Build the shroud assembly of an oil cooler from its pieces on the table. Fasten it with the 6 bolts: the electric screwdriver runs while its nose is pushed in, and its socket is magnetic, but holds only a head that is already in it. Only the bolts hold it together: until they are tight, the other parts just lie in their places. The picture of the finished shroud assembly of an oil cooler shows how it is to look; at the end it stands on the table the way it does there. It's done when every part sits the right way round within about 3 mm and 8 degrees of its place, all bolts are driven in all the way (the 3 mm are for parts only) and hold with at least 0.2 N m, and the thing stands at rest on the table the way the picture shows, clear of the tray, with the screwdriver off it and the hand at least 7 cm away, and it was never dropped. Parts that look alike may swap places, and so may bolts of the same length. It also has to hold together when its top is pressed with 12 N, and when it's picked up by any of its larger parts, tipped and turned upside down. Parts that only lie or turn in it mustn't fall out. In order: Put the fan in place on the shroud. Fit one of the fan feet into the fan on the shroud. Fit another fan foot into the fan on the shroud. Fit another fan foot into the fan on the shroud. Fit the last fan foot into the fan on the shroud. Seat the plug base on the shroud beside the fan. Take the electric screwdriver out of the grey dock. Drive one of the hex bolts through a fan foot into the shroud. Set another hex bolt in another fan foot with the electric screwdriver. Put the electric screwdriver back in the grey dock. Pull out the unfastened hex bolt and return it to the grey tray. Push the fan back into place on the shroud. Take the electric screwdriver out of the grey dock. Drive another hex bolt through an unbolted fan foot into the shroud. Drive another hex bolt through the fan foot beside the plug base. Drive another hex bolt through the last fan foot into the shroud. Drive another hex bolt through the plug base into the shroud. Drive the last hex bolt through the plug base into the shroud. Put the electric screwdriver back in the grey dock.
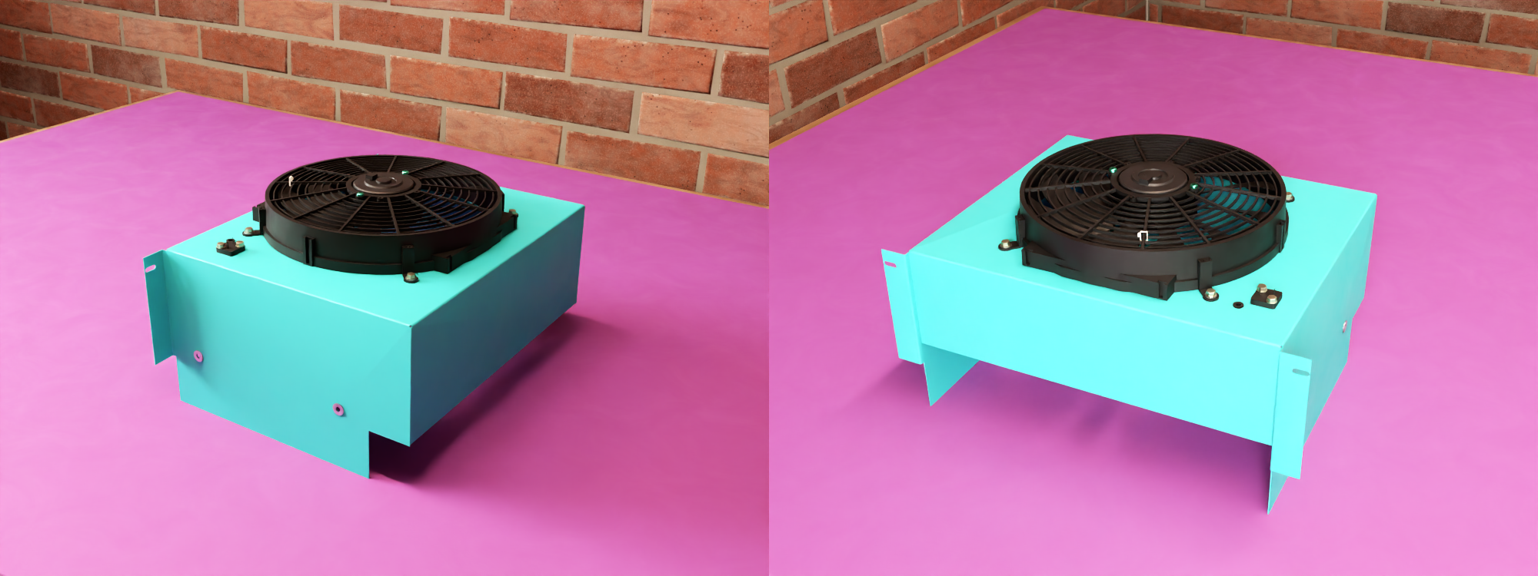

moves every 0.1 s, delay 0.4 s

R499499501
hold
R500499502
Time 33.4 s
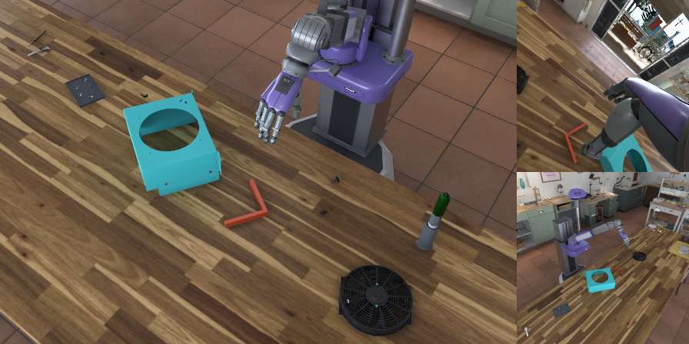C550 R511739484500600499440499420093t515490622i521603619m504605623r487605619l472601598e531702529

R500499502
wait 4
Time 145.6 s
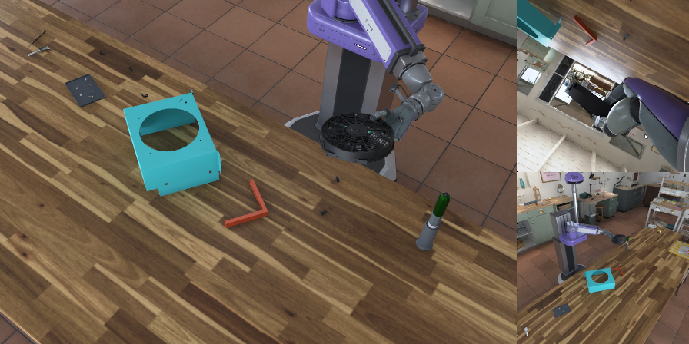C550 R568762511430440461459579454001t516538622i521560622m505548620r488564618l473562608e608763563

R458505514501511500500t500521490l499499500
R457505515501511500500m500499500
R457505515501511500500
R457506515501511500500l499497500
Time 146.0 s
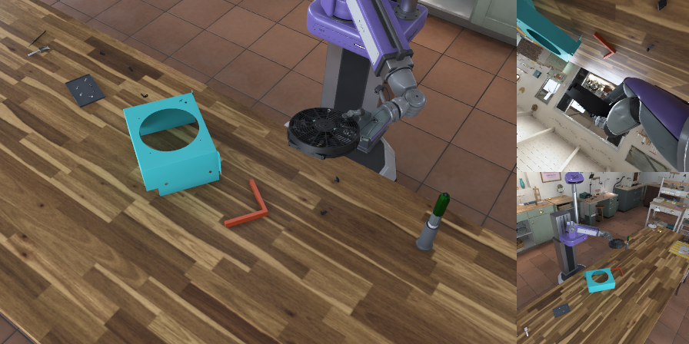C550 R550765516424441472451580464001t515538622i521560622m505548620r488564618l473561607e597765561

R458506515501510500500
R458506516502509499500l499496499
R458506517502509499500l500495499
R458506518501508499500
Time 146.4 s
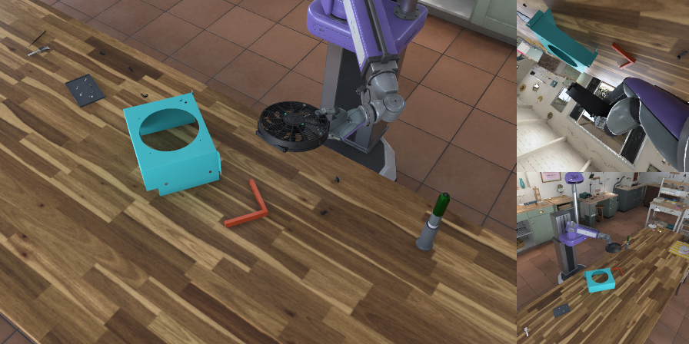C550 R532768523420442483447581474001t515538622i522560622m504549620r488564619l473562608e585767559

R458506518501508499500m500499499l500498500
R458506518501507499500
R458506517501507499500
R459507517501507499500l499496499
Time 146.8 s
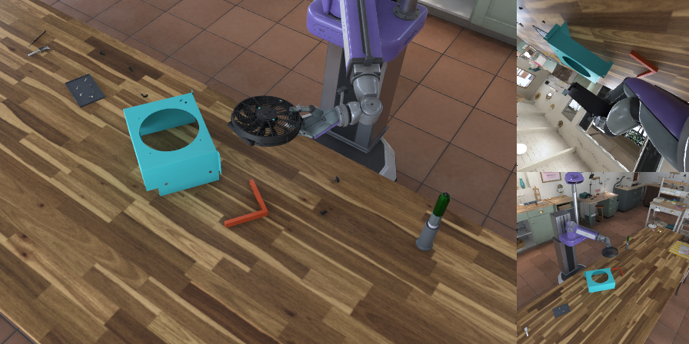C550 R515771530418444491446582484001t515538622i521560622m504549620r488564618l473561608e572768559

R458508517501508499500t501521490
R459508518501508499500
R460509517501508498500l500499500
R460510517501508498500
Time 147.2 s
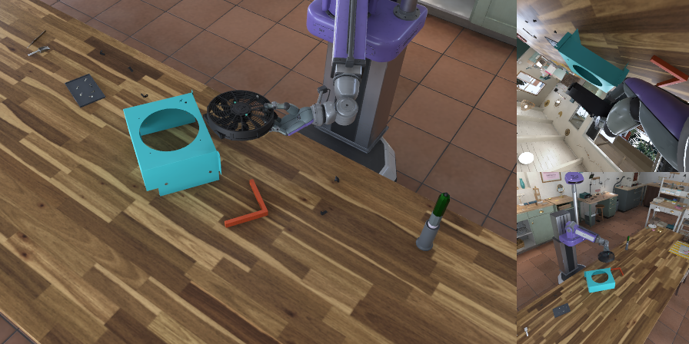C550 R498774537416446499446584492001t515538622i521560622m504549620r488564618l473561608e559770560

R460513516502508499500
R461515516502509499500l499497500
R468515514501509498500
R477514510501508498500l500496499
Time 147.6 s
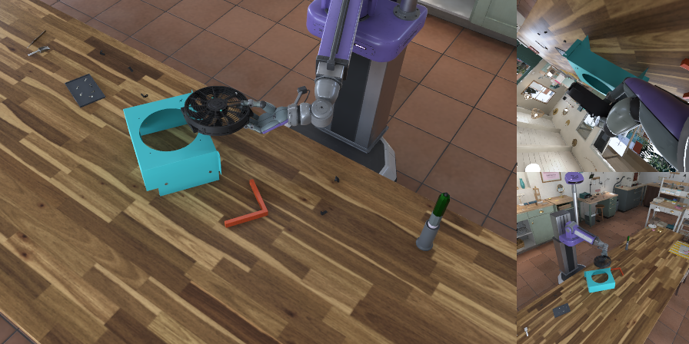C550 R481779544415448508448585500001t516538622i521560622m504549620r488564618l473562608e545772560

R487509506l500495499
hold
Ri499486496l500498500
hold
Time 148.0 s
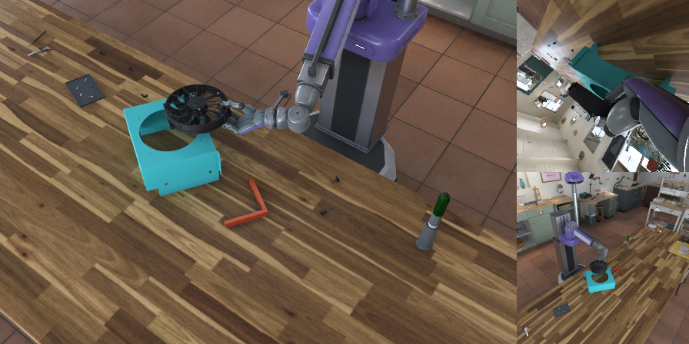C550 R468785550415450517451587509001t516538622i522561622m504549620r488564618l473561608e533777558

hold
Rl499496499
R500499501501500501500
hold
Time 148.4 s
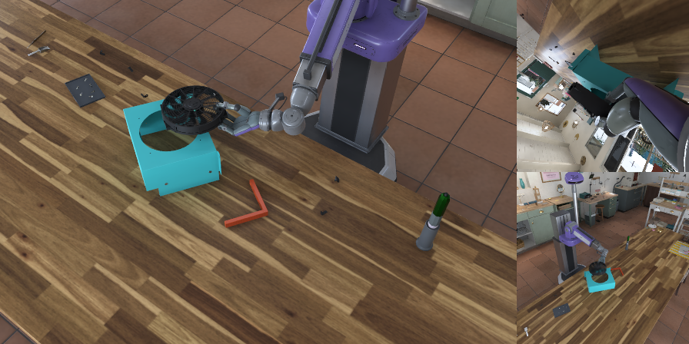C550 R467786551415450518451587509001t516538622i521561622m504549620r488563618l473561608e532778558

Rl500499500
hold
hold
Rl500497500
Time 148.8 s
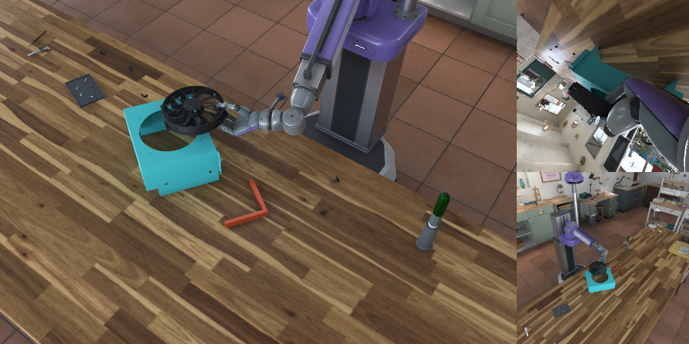C550 R467787551415450517451587510001t516538622i521560622m504549620r488563618l473560607e532778558

hold
Rl500496499
Rl499494499
Rl499495499
Rl500498500
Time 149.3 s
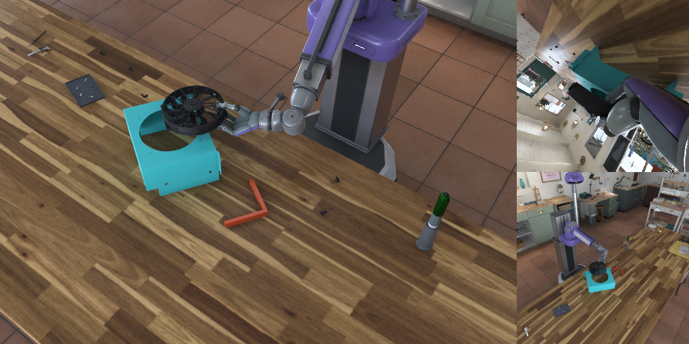C550 R467787551415450517451587510001t516538622i521560622m504549620r488563618l473561608e532778558

hold
hold
Rl500495499
hold
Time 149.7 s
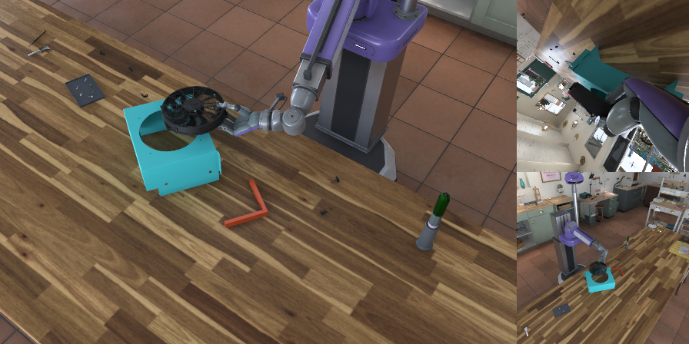C550 R467787551415450517451587510001t516538622i521560622m504548620r488563618l472559608e532778558

hold
Rl500498500
hold
hold
Rl500495499
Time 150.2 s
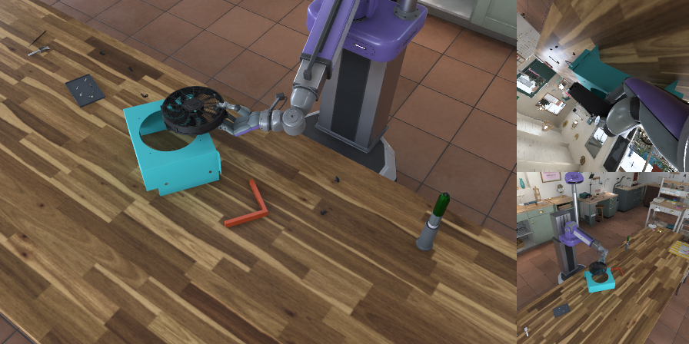C550 R467787551415450517451587510001t516538622i521560622m504548620r488563618l473559608e532778558

hold
Rt499521490
Rl500498500
hold
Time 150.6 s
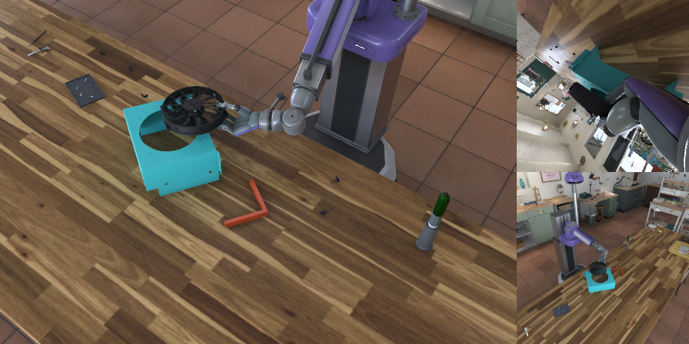C550 R467787551415450517451587510001t516538622i521560622m504548620r488563618l473559608e532778558

R499501501
R499510501501498502500m500500501l500495499
R500516501502496502500
R500516501502496502500
R499513501m500499499l500498500
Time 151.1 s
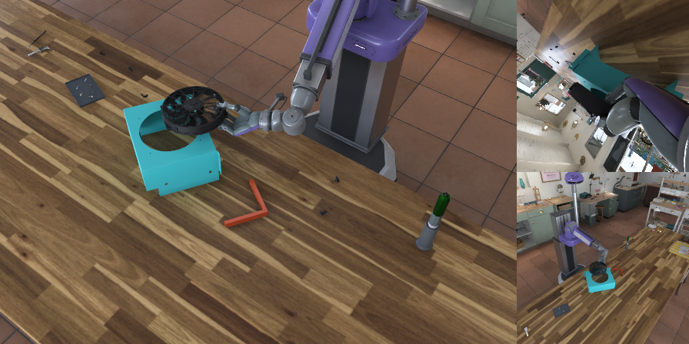C550 R467787551415450517451587510001t516538622i521560622m504548620r488563618l473560608e532778558

R499509501501499501500r500498500
R499506501
R500502501l500495499
Rr500497499
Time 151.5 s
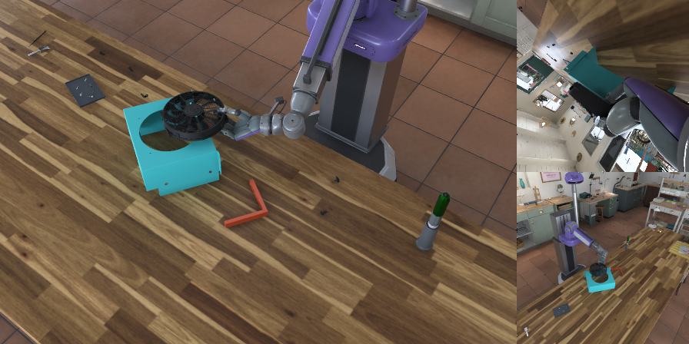C550 R467793550415449512449586510002t516538622i521560622m504549621r488563618l473558608e532785559

hold
Rl500497499
R499499501499500501500l500498500
R500499501499500500500t499515494i500491498r500499500l500499500
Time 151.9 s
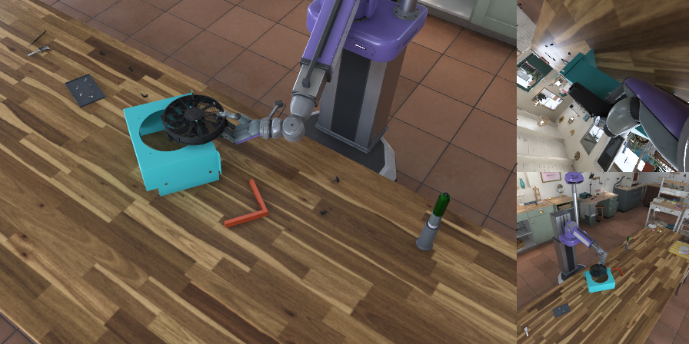C550 R467796550415448511449586511001t516538622i521560622m504549620r487563619l473559608e532787559

R500499501t500505498i500497499r500499500l500499500
Rt500499500i500501500m500501500r500500499l500499500
Rr500501500
Rt500500499i500502500m500502500l499501500
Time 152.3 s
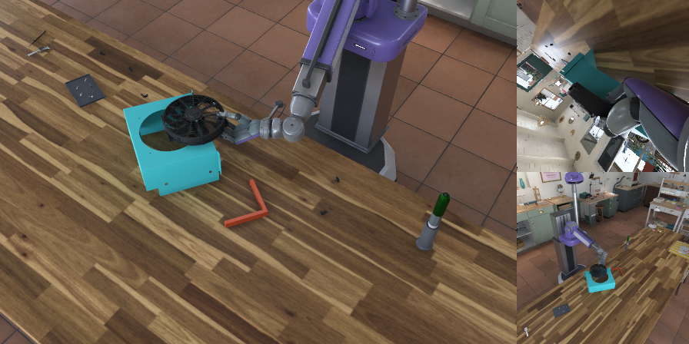C550 R467796550415449511450586510001t516538622i521560622m504548620r487563618l473560608e532787559

Rm500502500r500502500l499502500
Rt500498499i500504500m500504500r500504500l499503500
Rt500494500i500508501m500510502r500508501l499506500
Rt499494500i500508500m500512502l499507499
Rt499497500i500503500m500510502r501503501l501502500
Ri500498499m500508501l501501500
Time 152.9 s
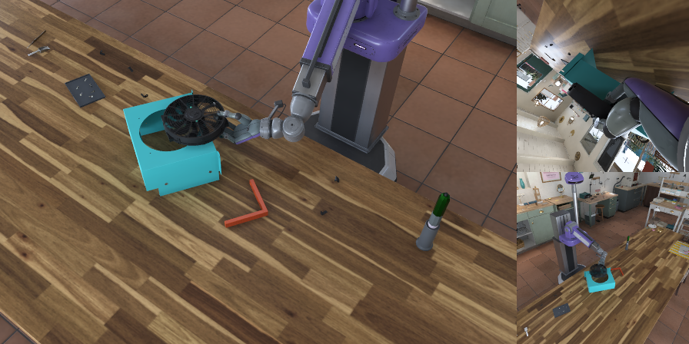C550 R467796550415448512449586510007t516535622i521562623m504551620r487565618l472562608e532787559

Ri500496500m499506501r500499500
Rt500497500i500500501m499508501r500502500l500503500
Rt500494500i500505500m499511500r500505500l500507500
Rt500493500i500507499m500512500r500506500l500507499
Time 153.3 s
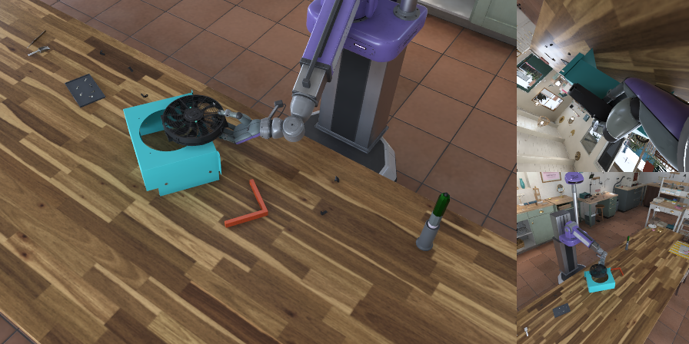C550 R467796550415448512449586510021t515530621i521569623m504563622r487571619l472567608e532787559

Ri500505499m500509500r500503500
Ri500502499m501500500
Rm500496500r500498500
Rt500496500i500503500m500499500r500502500l499504499
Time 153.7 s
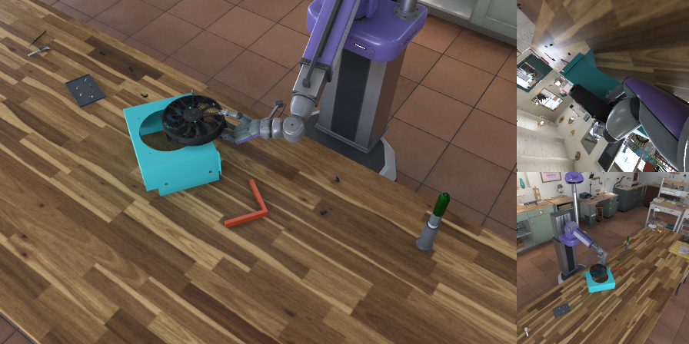C550 R467796550415448512449586510031t515526621i521570624m503573623r488574620l473572608e532787559

Rt500492500i500507500m500504500r500506500l499507499
Rt500490500i500509500m500508500r500508500l500508498
Rl500506499
hold
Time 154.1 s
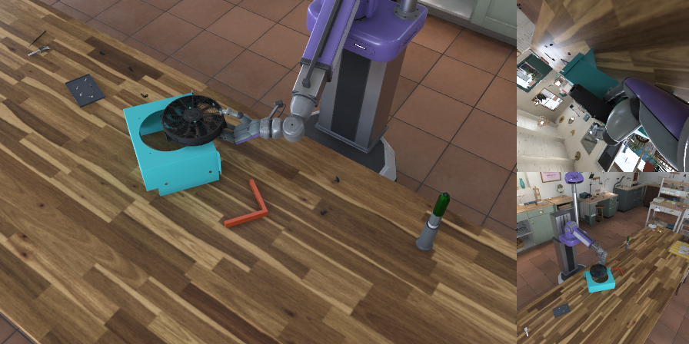C550 R467796550415448512449586510037t515522621i521573623m504575623r487576620l473575608e532787559

hold
hold
R503500501
R507502501
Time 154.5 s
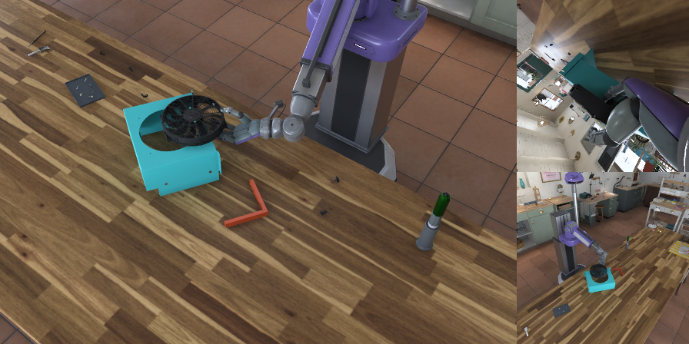C550 R467796550415448512449586510056t515512621i521583623m504583623r487583620l472584606e532787559

R512502502
R517502503
R523501503
R527500503
R528500503
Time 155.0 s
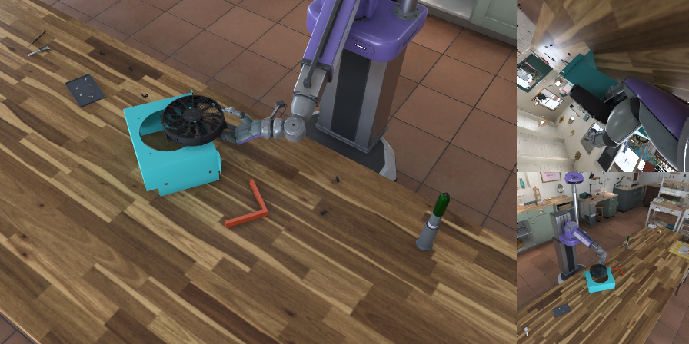C550 R469796550415448512449586510056t515512621i521583623m504583623r487584620l472584606e534787560

R525500503
R515499502
R505499501
R500499501
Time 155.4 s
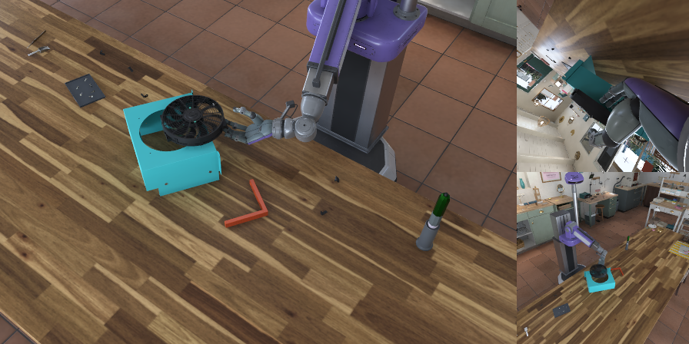C550 R479797551415449511449586510056t515512621i521583623m504583623r487584620l472584606e544787561

hold
hold
hold
hold
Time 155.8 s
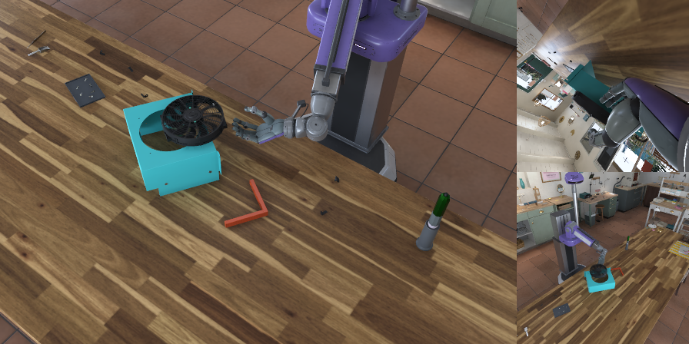C550 R484797552415448512449586510056t515512621i521583623m504583623r487584620l472584606e547787561

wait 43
Rt500500501i500501500
Rt500492502i500511498m500505500r500501500
Rt500475500i500526492m500520496r500512498l499506498
Rt500461491i500537484m500536489r500528493l499515494
Rt500462483i500535479m500540482r500538486l497531480
Rt499476485i500522484r500533483l497532474
Rt500490489m500514490r500521487
Rt500497495r500510492
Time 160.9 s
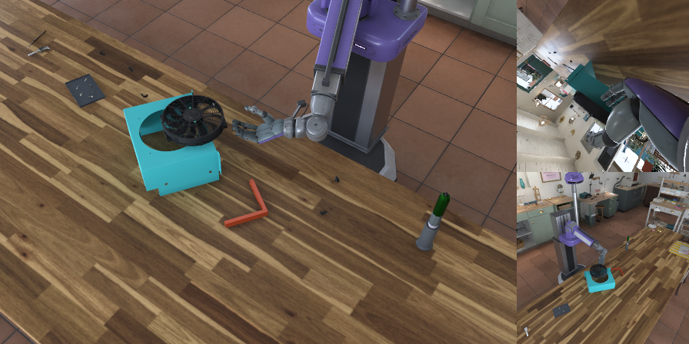C550 R484797552415448512449586510089t515495623i521601618m504596621r487591619l472588605e547787561

Rl499503495
Rr500502499
Rl500501499
Rl500499502
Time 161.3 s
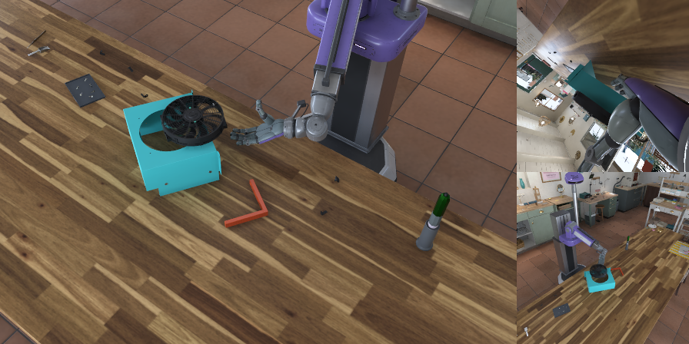C550 R484797552415448512449586510093t515464606i521630600m504631604r487630601l469622579e547787561

Rl500499501
Rl500500499
Rl500501499
hold
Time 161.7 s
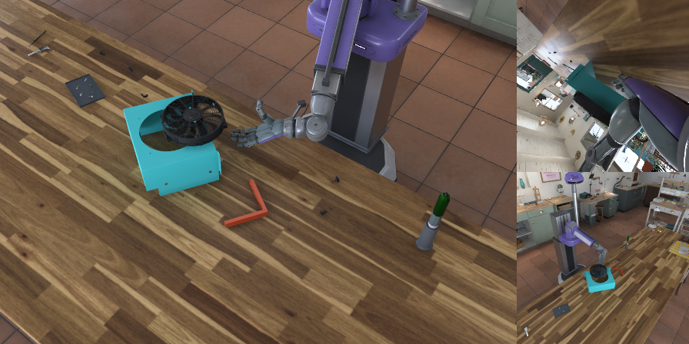C550 R484797552415448512449586510093t514464605i521630599m504632603r487633599l468624576e547787561

hold
hold
hold
hold
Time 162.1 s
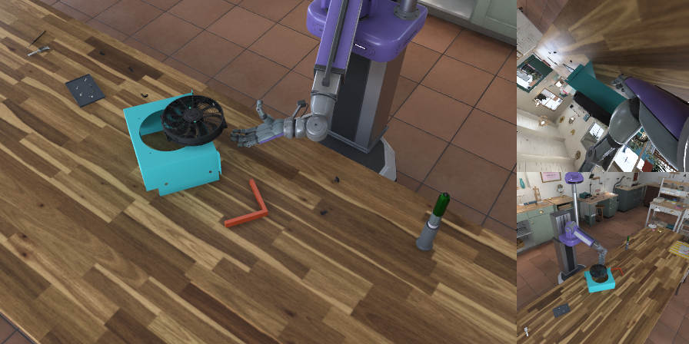C550 R484797552415448512449586510093t514464605i521630599m504632603r487633599l468624576e547787561

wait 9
R499499500499500499500t501502501i500497502m500498502r500497503l501498503
R499497498497500496500t501506504i500494506m500494506r500493506l502495506
R498494495494501492500t501508507i500491508m500491508r500490508l502493509
R497491493491501488500t500509508i500490509m500489509r500489509l502492509
R496490491489501486500t500512507i500489508m500489508r500489508l502492508
R496489490488502486500t500505504i500495504m500492506l501492507
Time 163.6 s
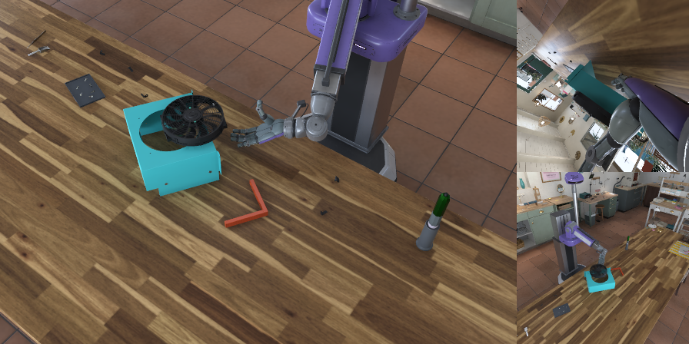C550 R484797551415449512450586509093t515465606i521629600m504631604r487631601l469623578e547786561

R494489490487502486500t500502501i500495503r500496503l501497503
R492489490487502486500i500496503m500497503r500497502l500497503
R490488490487502486500t500501499
R489488491486503487500t500502500m500498501
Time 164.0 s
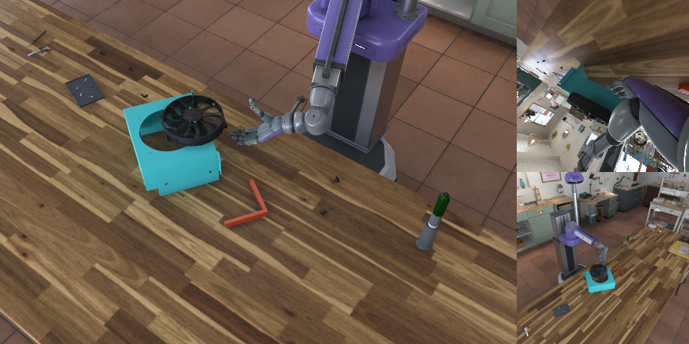C550 R483794548408467519466594498093t515477615i521616611m504618615r487617612l471613589e545773558

R488488491486504487500t500504502
R487489491487504487500i500498501m500498500
R486489491487503487500t500499499i500501499m500501499l500501499
R484489492486503487500t500501500i500501500m500501500l500500499
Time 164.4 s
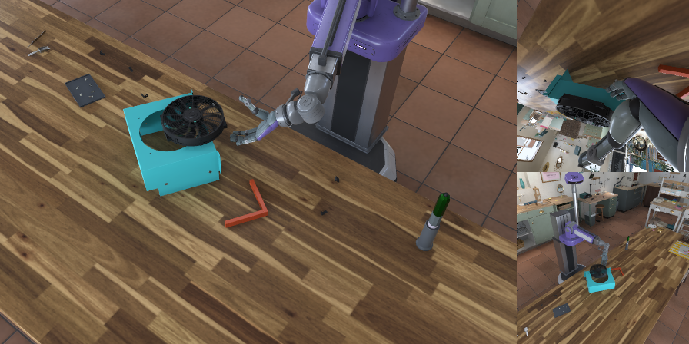C550 R480790544404491527485597480093t515478616i521612614m504614618r487614614l472609593e538760556

R484489493486504488500
R483489493486504488500
R482490493487504487500i500499500
R480491494487504487500l500500501
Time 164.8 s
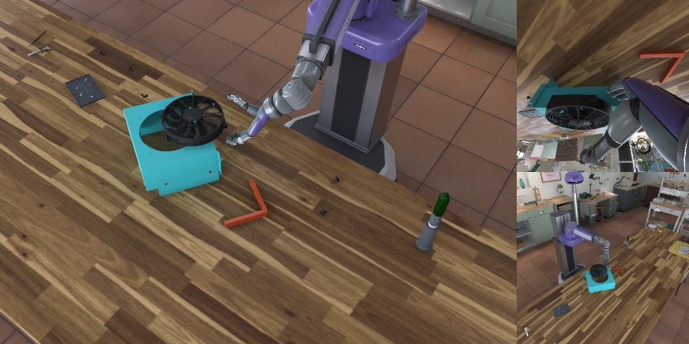C550 R474787540406515532502592462093t515480617i521611614m504613618r487614614l472609593e529748555

R479492495487505488500
R478492497486505488500
R477493497487505487500
R475493498487505487500
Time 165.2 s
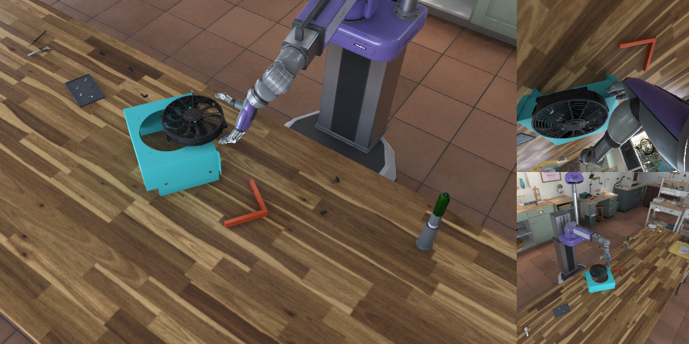C550 R467784536413538532515581444093t515482618i521611615m504614618r487614614l472609592e516739556

R473494499487505487500
R472495502487506487500
R469497503488506487500
R466499505488506487500
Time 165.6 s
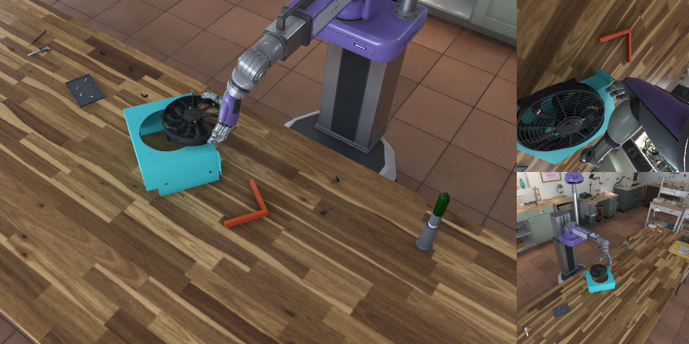C550 R458781534424559529524565428093t515482618i521611615m504614618r487614614l472609593e501732558

R465501507489506486500
R465503510490505485500
R465504510490505485500
R468505510490505485500
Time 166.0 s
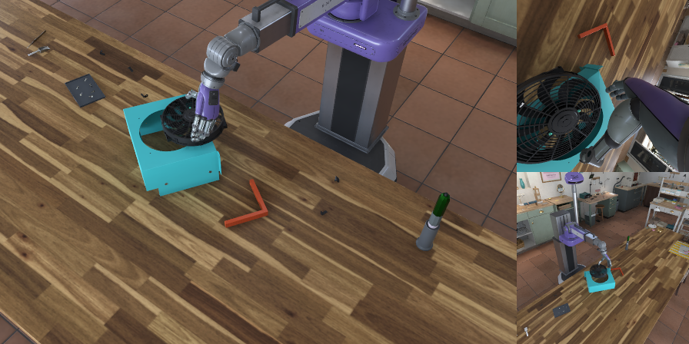C550 R447781534440577522528546416093t515482618i521611615m504614618r487614614l472609593e482729564

R470507510490505485500
R475508509490505485500
R480509508491505486500
R487508506492503488500
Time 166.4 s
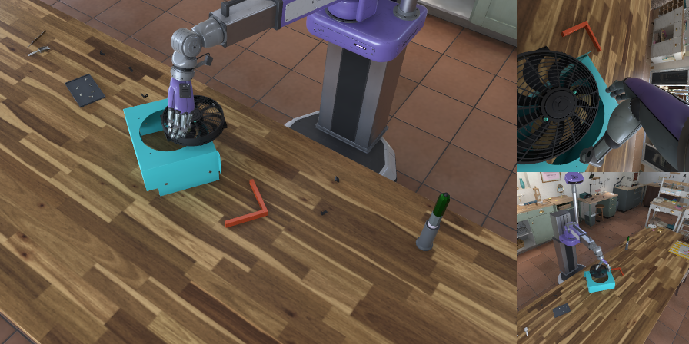C550 R433783538459590513529527408093t515482618i521611615m504614618r487614614l472609593e460730571

R493505504494502492500
R497502502497501496500
hold
hold
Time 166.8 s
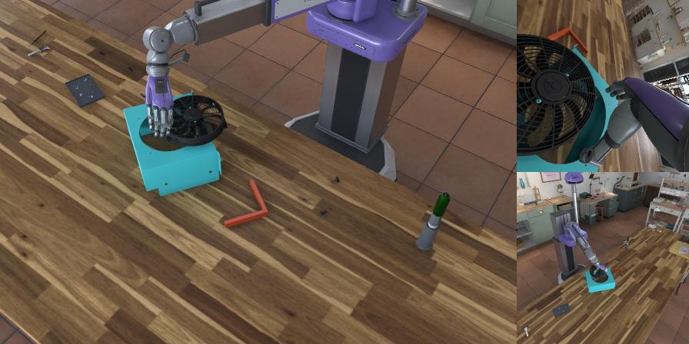C550 R424787540480598503526508404093t515482618i521611615m504614618r487614614l472609593e444736578

hold
hold
hold
hold
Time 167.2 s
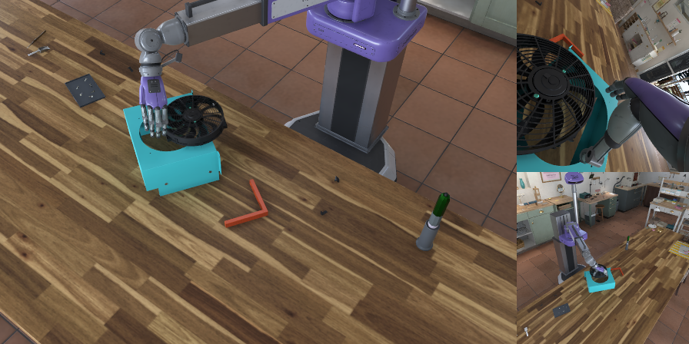C550 R422788541485599499525503403093t515482618i521611615m504614618r487614614l472609593e442737580

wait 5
R501502501
R502510502
R502517502
R502519502500501500500
R503515502
R504512502
R503508501
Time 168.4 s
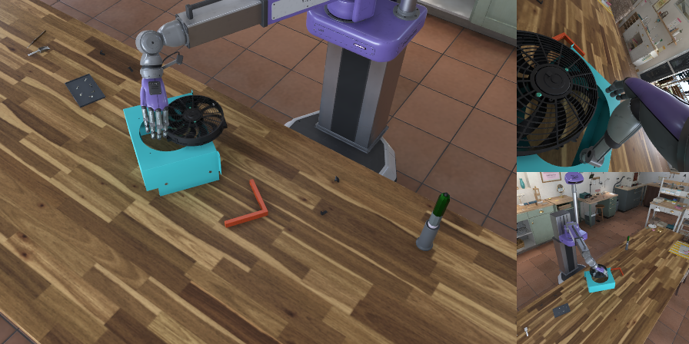C550 R423792541485599499525503403093t515482618i521611615m504614618r487614614l472609593e442741580

R504504501
R504501502
hold
R501499501i500499501m500498501r500501500l500496503
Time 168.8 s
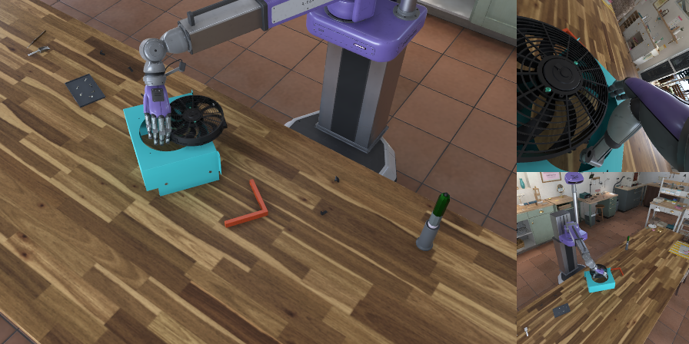C550 R424798542485599499524503403093t515482618i521611615m504614618r487614614l472609593e443745580

Rt500504503i500496503m500495503r500498502
Rt500505503i500497502r500496503
Rt500502501m500499500r500494504l500497502
Rt500506501i500495501m500498500r500496502l500499500
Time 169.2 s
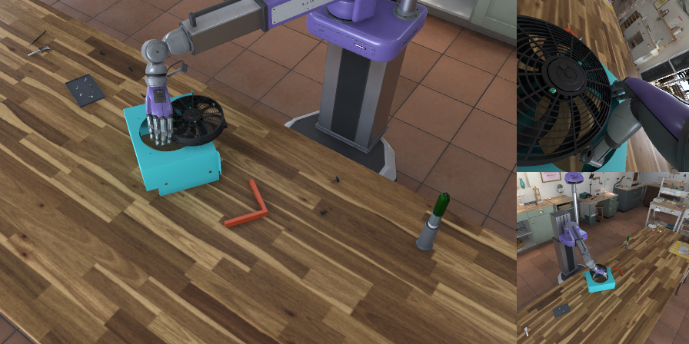C550 R425798542485599499524503403093t515482618i521611615m504613619r487614614l472608594e444746581

Rt500510502i500493502m500497500
Rt500511502i500493502r500495501l500497502
Rm500498501
Rm500498501r500496501
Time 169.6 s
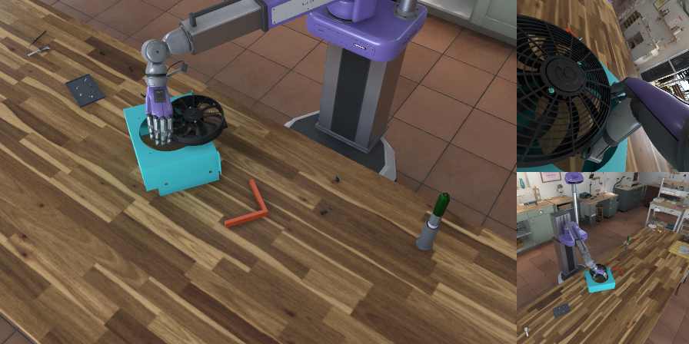C550 R425798542485599499524503403093t515486620i521608617m504609620r488609618l472603597e444746581

Rt501508502i500492503
hold
Rt501506501i499490503
hold
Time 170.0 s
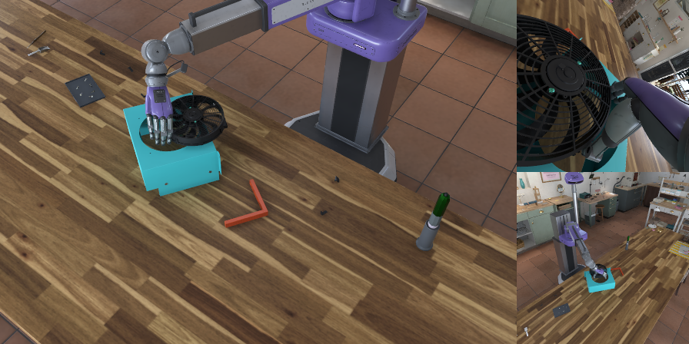C550 R425798542485599499524503403093t514490621i521608616m504605622r488603619l472601599e444746581

Ri499490503
Ri499492503
hold
Rt501505500i499489503
hold
Ri499490503
Ri499491503
hold
Ri499489504
hold
hold
Ri499490503
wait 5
R501498501
